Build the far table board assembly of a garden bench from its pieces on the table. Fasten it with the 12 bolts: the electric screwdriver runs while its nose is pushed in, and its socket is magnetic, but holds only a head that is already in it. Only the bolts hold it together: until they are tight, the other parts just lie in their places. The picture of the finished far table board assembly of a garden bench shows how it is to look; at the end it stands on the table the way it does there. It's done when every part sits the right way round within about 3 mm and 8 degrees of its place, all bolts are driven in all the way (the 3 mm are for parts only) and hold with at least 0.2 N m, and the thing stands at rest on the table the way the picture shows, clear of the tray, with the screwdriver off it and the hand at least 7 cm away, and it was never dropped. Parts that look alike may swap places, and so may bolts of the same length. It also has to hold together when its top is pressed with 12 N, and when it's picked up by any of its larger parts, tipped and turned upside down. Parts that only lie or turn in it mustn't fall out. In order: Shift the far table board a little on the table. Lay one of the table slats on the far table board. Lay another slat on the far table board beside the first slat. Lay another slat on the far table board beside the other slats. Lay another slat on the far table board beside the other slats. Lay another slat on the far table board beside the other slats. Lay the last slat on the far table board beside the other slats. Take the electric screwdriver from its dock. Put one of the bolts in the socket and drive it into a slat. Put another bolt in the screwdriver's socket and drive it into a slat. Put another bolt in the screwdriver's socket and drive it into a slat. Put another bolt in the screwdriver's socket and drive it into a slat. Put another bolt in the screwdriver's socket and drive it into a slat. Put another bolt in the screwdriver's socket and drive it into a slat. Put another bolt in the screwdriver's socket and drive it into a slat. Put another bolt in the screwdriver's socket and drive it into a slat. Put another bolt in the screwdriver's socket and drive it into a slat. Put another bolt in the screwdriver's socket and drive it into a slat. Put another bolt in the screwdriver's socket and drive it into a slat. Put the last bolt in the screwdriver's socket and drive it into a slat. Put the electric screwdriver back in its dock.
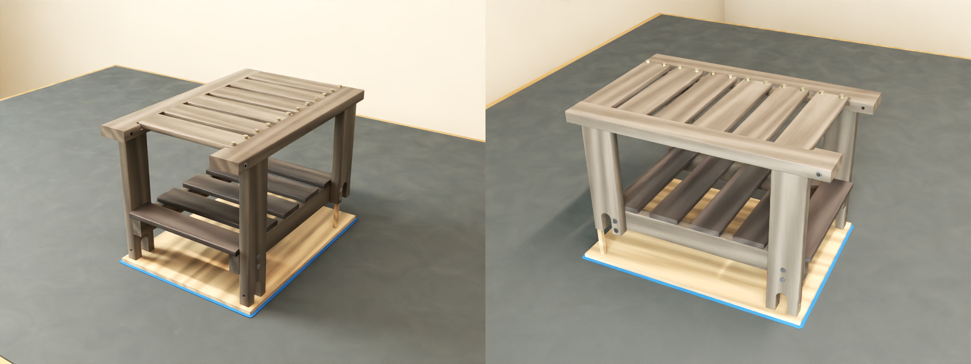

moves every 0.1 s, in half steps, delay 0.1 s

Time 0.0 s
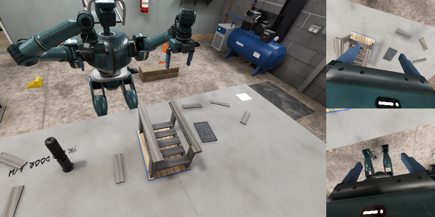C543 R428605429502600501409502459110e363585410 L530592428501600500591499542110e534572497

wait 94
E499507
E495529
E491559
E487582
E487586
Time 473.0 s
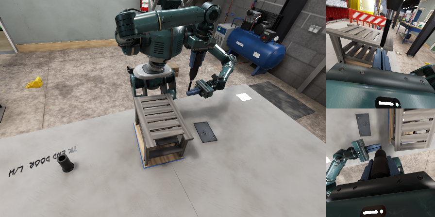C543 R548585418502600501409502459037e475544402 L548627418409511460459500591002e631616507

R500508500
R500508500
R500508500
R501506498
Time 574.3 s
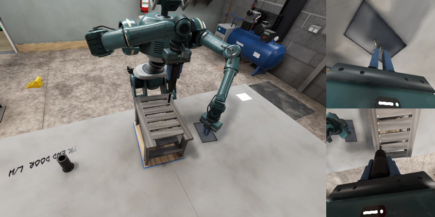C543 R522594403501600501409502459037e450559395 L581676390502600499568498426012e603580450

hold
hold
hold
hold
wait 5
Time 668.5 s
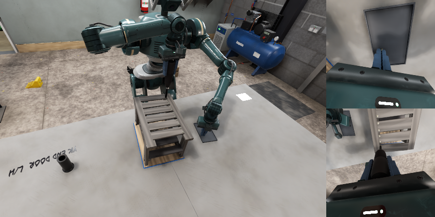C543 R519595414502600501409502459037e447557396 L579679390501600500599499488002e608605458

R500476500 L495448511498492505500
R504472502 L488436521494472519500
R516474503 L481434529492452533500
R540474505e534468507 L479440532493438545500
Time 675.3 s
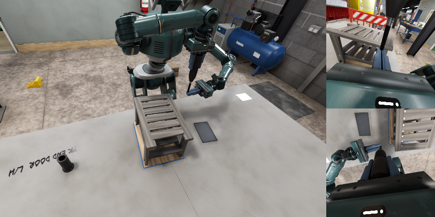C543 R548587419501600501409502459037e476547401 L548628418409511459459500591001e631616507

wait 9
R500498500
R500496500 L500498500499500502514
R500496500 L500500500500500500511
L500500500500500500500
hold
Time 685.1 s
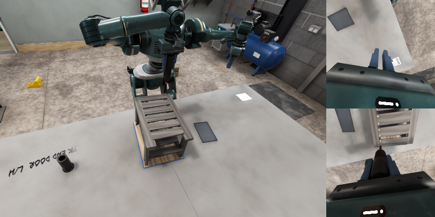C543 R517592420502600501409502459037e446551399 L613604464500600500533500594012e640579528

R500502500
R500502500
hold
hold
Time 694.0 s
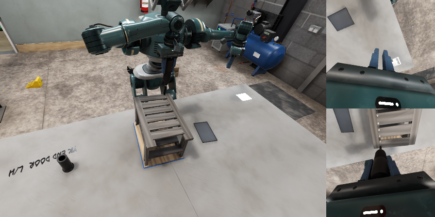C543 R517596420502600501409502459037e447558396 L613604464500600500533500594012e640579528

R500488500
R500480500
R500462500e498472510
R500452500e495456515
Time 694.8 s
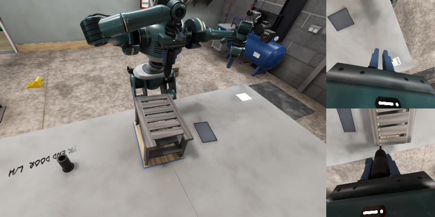C543 R517585420502600501409502459037e447550399 L613604464500600500533500594012e640579528

hold
hold
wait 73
B500498500
B500495500
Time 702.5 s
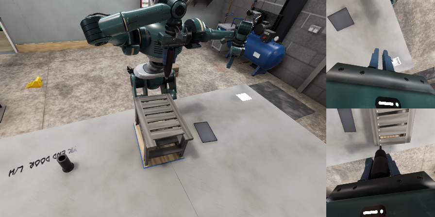C543 R517584420502600501409502459037e447550399 L613604464500600500533500594012e640579528

B500490500
L498500499501500498500 B500484500
B500479500
B500476500
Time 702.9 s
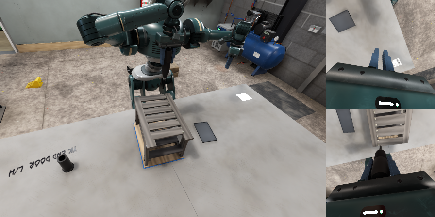C543 R513584418501600501409502459037e443550397 L609604462500600500533500594012e636579526

B500473500
B500470501
B500467501
B501465500
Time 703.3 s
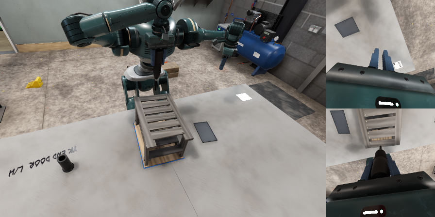C543 R502584413501600501409502459037e432550392 L598604457501600501533499595012e625579521

B501464500
L502500501 B500464500
B500464500
B500465500
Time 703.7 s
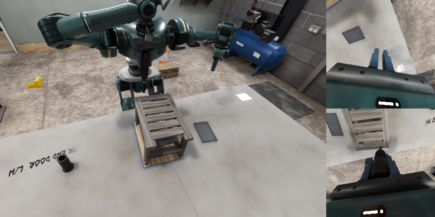C543 R488584406502600501409502459037e418550385 L584604451501600501533499595012e611579515

B500467501
B500470501
B500472500
B500476500
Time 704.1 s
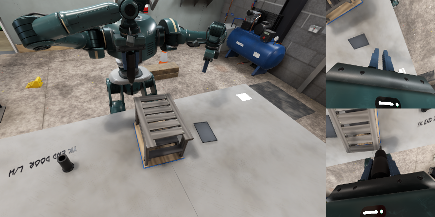C543 R474584400502600501409502459037e405550379 L571604445501600501532499595012e597579509

B500480500
B500484500
B500489500
B500494500
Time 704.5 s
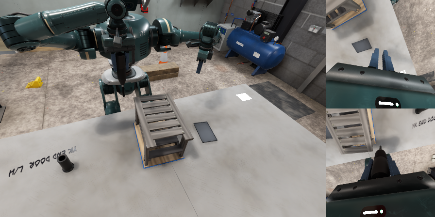C543 R466584396502600501409502459037e396550375 L562604441501600501532499595012e589579505

hold
hold
hold
hold
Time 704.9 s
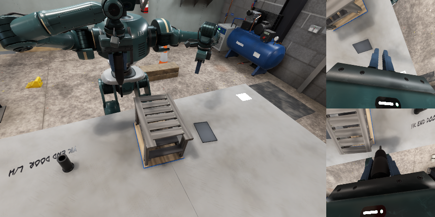C543 R465584396502600501409502459037e395550375 L561604440501600501532499595012e587579505

hold
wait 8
R497498497
R490502489e483500503
R478508477500502500500e465496509
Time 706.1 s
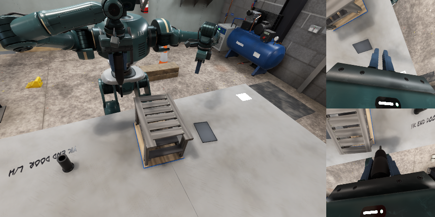C543 R464584396502600501409502459037e395550375 L561604440501600501532499595012e587579505

R463514461500504500500
R451518449500508500500e439522508
R442524439500510500500
R440524433500512500500
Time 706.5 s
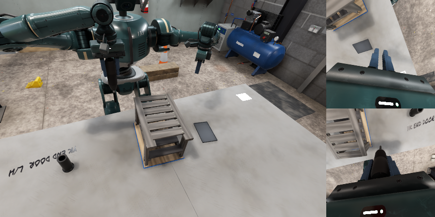C543 R457588387502600501408502462037e384552376 L561604440501600501532499595012e587579505

R438526433500514500500
R438526433499514502500e443528518
R441528432499512502500
R445526433498512499500
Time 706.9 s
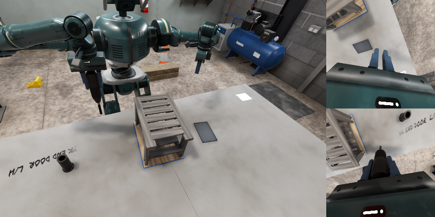C543 R443594373502600501404502471037e371560379 L561604440501600501532499595012e587579504

R445526433498512499500
R443526432500512500500
R440526433500514500500e470516517
R437526434499514502500
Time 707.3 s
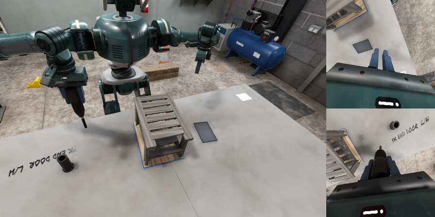C543 R431601357502600501402502480037e362566383 L561604440501600501532499595012e587579504

R437524436499512502500
R439526435500512500500
R445530438498510499500
R455532449
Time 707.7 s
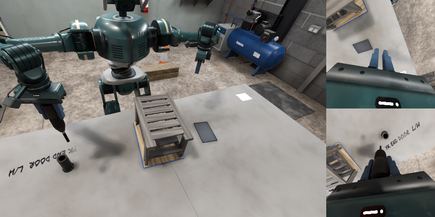C543 R417607343502600501401502490037e358570386 L561604440501600501532499595012e587579504

R473536468499502502500
R490532484
R498518495
R500504500
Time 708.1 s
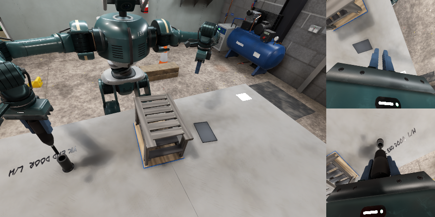C543 R410616335501600501400501493037e357573386 L561604440501600501532499595012e587579504

hold
R502498501
hold
hold
hold
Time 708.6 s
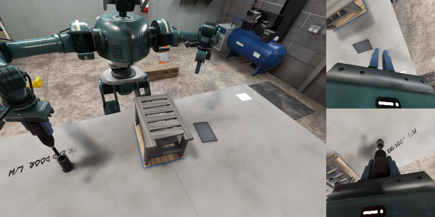C543 R410617335501600500400501493037e356573386 L561604440501600501533499595012e587579504

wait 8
R499498502
R501506503
R502518505
R501534507e493504506
R500548504
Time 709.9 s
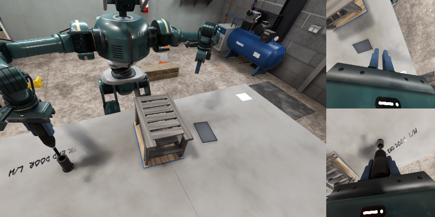C543 R410619335501600500400501493037e356574387 L561604440501600501532499595012e587579504

R501552503
R501552503
R502552501
R500552500
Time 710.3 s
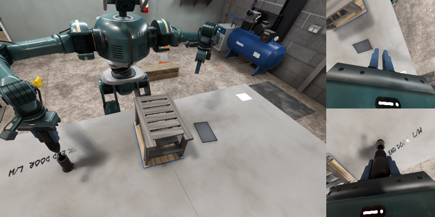C543 R410631336501600500400501493037e355576387 L561604440501600501532499595012e587579504

R502546501
R502540501
R502526501
R500516500
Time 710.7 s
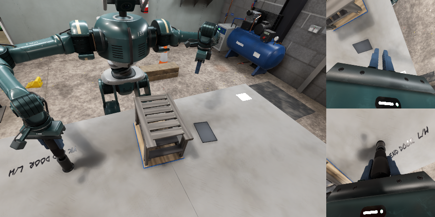C543 R411642336501600500400501493037e356579387 L561604440501600501532499595012e587579504

R500508500
hold
R501500503501500498500
R501500503
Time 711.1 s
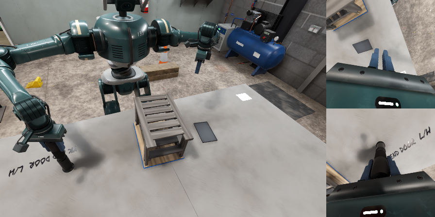C543 R410644336501600500400501493037e356580387 L561604440501600501532499595012e587579504

hold
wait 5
R501502503501500498527
hold
hold
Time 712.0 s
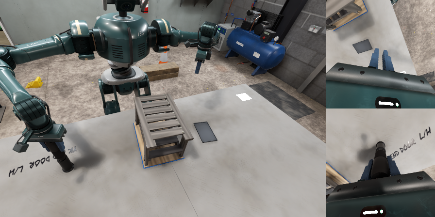C543 R410645336502600500400502493039e355580387 L561604440501600501532499595012e587579504

hold
hold
hold
R500496500
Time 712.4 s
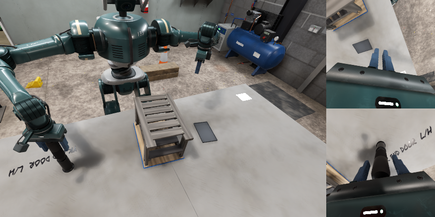C543 R410645336502600500400502493064e355580387 L561604440501600501532499595012e587579504

R500488500
R500474500
R500456500
R500440500e500478500
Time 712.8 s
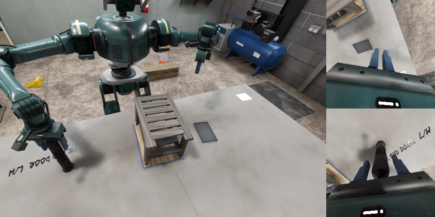C543 R410642336502600500400502493064e355580387 L561604440501600501532499595012e587579504

R500424500
R500420500
R500426500
R500440500
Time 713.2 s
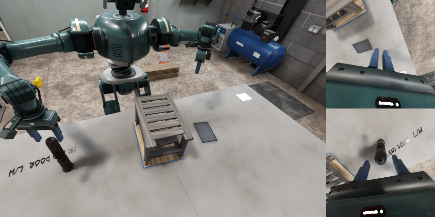C543 R410626336502600500400502493064e355575387 L561604440501600501533499595012e587578505

R500460500
R500478500
R500490500
hold
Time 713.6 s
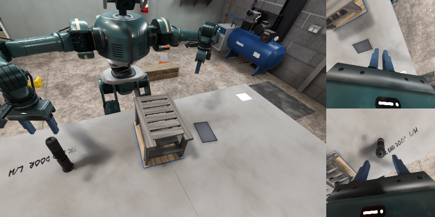C543 R410617336502600500400502493064e356573387 L561604440501600501532499595012e587578505

hold
hold
hold
hold
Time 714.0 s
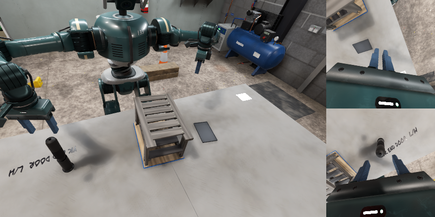C543 R410616336502600500400502493064e356573387 L561604440501600501532499595012e587578505

hold
hold
hold
hold
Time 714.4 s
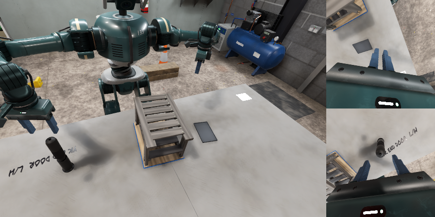C543 R410616336502600500400502493064e356573387 L561604440501600501533499595012e587578505

done
